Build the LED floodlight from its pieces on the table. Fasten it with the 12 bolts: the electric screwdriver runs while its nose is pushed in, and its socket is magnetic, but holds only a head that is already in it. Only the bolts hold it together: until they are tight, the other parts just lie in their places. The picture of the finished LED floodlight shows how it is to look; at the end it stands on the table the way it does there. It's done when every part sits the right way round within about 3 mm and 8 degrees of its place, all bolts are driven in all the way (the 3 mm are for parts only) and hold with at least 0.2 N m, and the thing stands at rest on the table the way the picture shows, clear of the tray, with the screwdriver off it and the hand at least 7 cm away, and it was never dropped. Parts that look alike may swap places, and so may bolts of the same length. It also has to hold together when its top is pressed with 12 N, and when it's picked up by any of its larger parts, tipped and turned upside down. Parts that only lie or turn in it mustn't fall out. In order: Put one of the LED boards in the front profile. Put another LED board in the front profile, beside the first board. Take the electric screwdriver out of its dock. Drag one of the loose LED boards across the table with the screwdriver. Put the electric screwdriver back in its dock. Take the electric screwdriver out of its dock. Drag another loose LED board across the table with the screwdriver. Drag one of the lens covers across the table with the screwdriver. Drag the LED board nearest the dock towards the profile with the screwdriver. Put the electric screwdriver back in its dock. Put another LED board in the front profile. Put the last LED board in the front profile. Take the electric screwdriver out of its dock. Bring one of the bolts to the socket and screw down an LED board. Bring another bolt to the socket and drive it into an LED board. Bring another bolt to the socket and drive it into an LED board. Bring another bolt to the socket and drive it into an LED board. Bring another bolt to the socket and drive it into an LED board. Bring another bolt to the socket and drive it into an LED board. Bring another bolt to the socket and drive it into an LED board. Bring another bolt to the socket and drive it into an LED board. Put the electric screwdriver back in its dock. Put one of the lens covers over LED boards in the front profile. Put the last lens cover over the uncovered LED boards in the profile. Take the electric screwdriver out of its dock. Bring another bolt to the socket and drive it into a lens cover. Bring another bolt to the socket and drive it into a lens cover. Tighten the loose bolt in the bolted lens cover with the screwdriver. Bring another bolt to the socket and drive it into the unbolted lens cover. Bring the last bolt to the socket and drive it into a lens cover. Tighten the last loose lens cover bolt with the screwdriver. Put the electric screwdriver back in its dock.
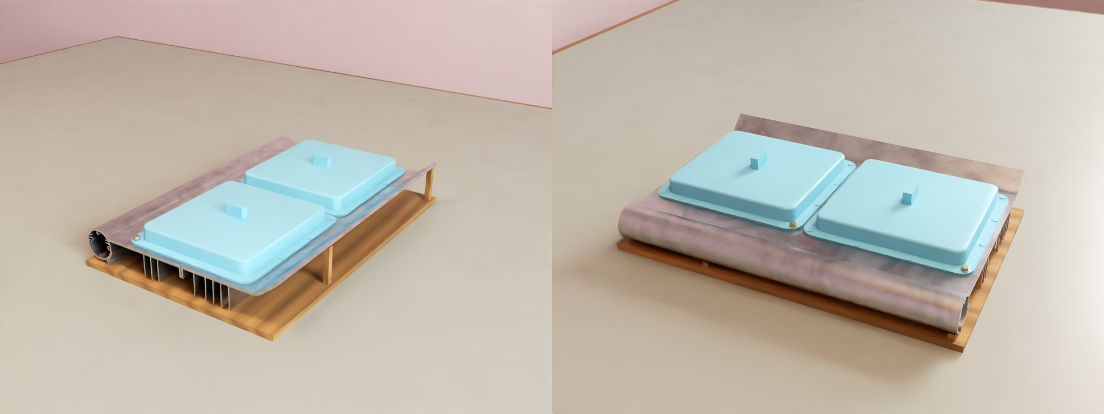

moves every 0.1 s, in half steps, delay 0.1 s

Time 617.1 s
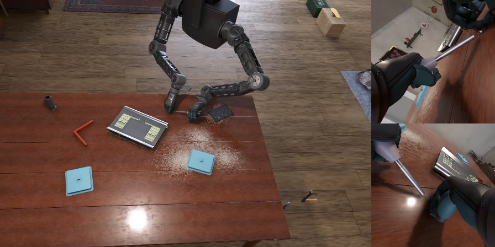C553 R507856536500600500452500412000t517540606i520550607m507544567r490542559e478813640 L541847507495574433568551552000t536439604i519466572m506466571r491470566e628767525

L500504500
L500504500
L502504499
Lm500489484
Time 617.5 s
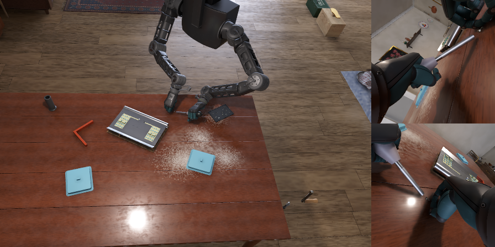C553 R507856536500600500452500412000t517540606i520550607m507544567r490542559e478813640 L541849507495574433568551552000t536439604i519466572m506466571r491470566e627768525

L501502502
L499504503
L500504500
R500500500 L500498500
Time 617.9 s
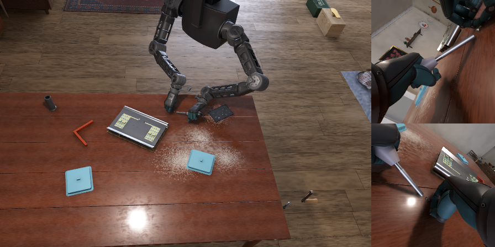C553 R507856536500600500452500412000t517540606i520550607m507544567r490542559e478813640 L541849507495574433568551552000t536439604i519466572m505466571r491470566e627768525

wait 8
Lm500488485
R500502500
hold
hold
hold
hold
hold
hold
hold
Lm501488485
R500504500
hold
R500506500
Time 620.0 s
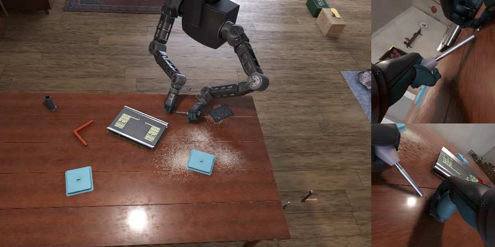C553 R507856536500600500452500412000t517540606i520550607m507544567r490542559e478813640 L541849507495574433568551552000t536439604i519466572m506466571r491470566e627768525

hold
hold
Lr498487487
hold
hold
hold
Lm500488485r499487488
R501508502
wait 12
Lm500488486
hold
hold
Lr499487488
hold
hold
hold
hold
hold
hold
hold
Lm500489485
hold
hold
hold
hold
hold
hold
hold
Lm501489485
hold
hold
hold
hold
hold
hold
hold
hold
hold
R502506499t501509495i501493496r500500501 L501500506498496501500
R504502498t502516490i502486491 L505498518496490502500m500489485
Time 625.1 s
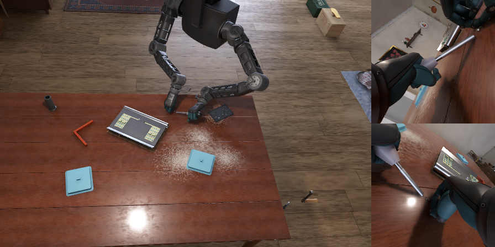C553 R507856536500600499452499412000t517540606i520550607m507544567r490542559e478813640 L541849507495574433568551553000t536439604i519466572m506466571r491470566e627769525

R504500498t504521485i504482486m500501499r500501499 L504500520496490500500
R504500498m500501498r500501498 L499500512497494499500i503490485
R505500497t504521485m500501498r500501497 L496500505
R505500497m500501498 L493502504
